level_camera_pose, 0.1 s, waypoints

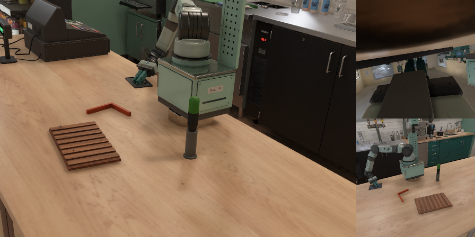R -164 715 2008, -47 47 -75, 85 0 -53, 10. Camera 736, 2 41 91, 100 -6 0
R459679752453547425585500447010

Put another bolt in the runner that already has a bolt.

R459679752452547426584500446000
